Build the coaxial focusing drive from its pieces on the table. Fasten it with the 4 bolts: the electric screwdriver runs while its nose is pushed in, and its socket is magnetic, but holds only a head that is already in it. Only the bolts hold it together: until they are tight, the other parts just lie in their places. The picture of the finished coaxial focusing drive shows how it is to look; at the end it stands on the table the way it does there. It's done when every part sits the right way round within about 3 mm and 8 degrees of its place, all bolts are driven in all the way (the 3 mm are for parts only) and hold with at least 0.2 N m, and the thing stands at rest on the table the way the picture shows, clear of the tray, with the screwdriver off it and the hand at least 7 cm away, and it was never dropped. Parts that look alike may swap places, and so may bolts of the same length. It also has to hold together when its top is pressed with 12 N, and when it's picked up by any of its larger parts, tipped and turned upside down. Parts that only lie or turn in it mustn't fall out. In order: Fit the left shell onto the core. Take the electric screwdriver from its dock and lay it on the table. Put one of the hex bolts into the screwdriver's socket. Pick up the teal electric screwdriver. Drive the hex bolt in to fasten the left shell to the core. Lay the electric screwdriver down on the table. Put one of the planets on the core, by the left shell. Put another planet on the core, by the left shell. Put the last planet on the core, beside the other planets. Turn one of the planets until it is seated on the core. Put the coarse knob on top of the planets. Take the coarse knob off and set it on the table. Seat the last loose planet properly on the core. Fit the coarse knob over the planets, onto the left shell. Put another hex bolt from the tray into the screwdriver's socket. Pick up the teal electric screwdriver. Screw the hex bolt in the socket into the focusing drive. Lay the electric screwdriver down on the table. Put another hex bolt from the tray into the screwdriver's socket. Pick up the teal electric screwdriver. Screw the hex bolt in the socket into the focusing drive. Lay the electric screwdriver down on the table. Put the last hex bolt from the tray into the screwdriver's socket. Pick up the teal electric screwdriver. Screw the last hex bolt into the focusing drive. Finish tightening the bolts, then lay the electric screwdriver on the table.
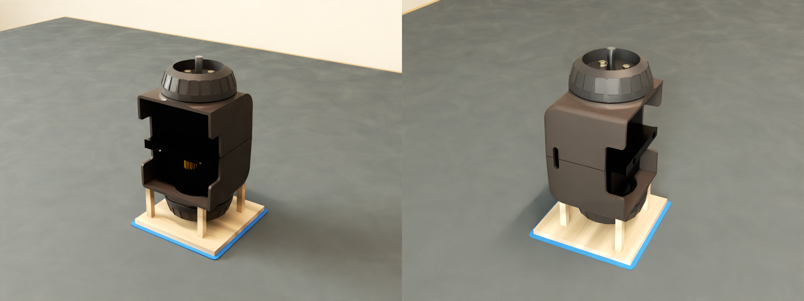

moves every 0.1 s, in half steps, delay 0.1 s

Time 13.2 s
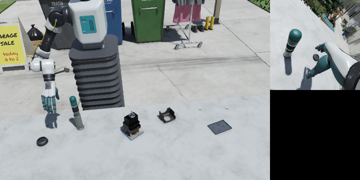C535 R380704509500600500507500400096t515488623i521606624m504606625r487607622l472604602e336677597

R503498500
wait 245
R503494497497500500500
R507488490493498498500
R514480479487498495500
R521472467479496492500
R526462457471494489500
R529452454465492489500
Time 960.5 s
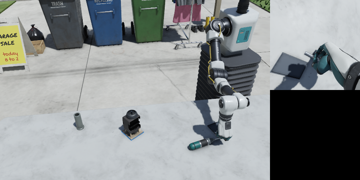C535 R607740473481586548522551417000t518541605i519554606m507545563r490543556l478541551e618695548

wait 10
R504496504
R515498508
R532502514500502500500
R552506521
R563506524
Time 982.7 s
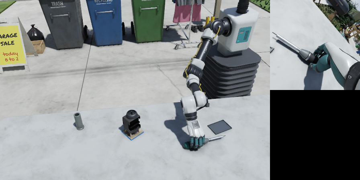C535 R574743463500600499529499404030t516524624i520568625m504568626r487568622l472565610e585698564

Rt502533488r501495499
hold
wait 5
R503490503
R501476501
R497458503500502503500
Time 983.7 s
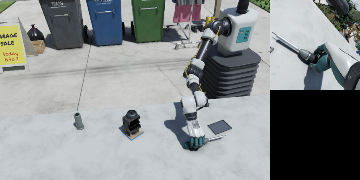C535 R574743464500600500528499404030t516524624i521568625m504568625r487568622l472565610e585698564

R488436505500502508500t501533488
R477430513499504514500
R464432520501508521500
R452438525502510528500
R445436526503512535500
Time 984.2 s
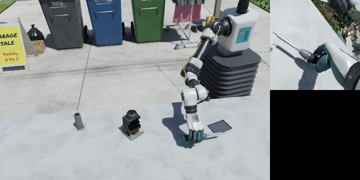C535 R570732465492600500526502403030t516523624i521569625m504568625r488568622l472565610e581696566

R441434527503512538500t500532488
R438430527501514540500
R438432527503512538500
R438434527503512538500
R438434527503512538500
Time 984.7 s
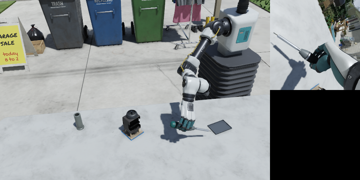C535 R554717471463593504514510401030t516524624i521569625m504568625r488568622l472565610e577694568

R437434526501514540500
R437432526501514540500m500489496
R438434527503514538500r501495498
R438432527503512538500t499532489
R438434527503512538500
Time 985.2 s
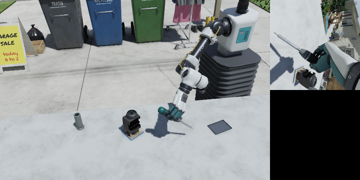C535 R538702477436576511499513401030t516524624i521569625m504568625r488567622l472565610e574691569

R435434527501512540500r500496499
R435436527501514540500
R435436527503514541500
R435436527504514540500
R438436527503512538500
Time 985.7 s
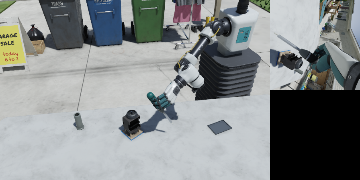C535 R521687483417552520484512402030t516524624i521569625m504568625r488567621l472565610e572689569

R435436527503512538500
R434438528501512540500t498532488
R434436528501512540500
R435436527501512540500
R439440526503512535500
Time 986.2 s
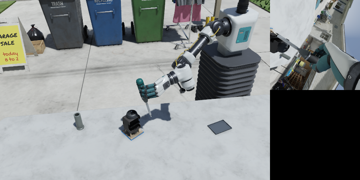C535 R504672490408524530471507405030t516524624i521569625m504568625r488567621l472565610e568685571

R447448522502510531500
R461464517500508524500
R474482513501504516500
R487500509501502510500
R495510507
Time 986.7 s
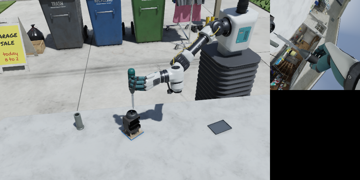C535 R492662494407502538462501407030t516524624i521569625m504568625r488568621l472565610e565682571

hold
Rm501488495
hold
Rt498532489
hold
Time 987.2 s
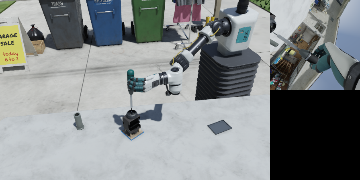C535 R492664494407500538462500407030t516524624i521568625m504568625r488567621l472565610e565683572

hold
hold
hold
hold
hold
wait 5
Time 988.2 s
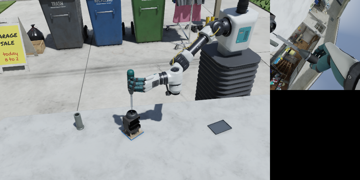C535 R492664494407500538462500407030t515523624i521568625m504568625r488567621l472565610e565683572

hold
hold
hold
hold
hold
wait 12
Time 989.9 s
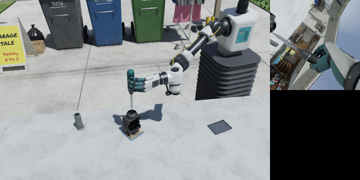C535 R492664494407500538462500407030t515523624i521568625m504568625r488567621l472565610e565683572

hold
Ri499483495
hold
hold
Ri500483495
hold
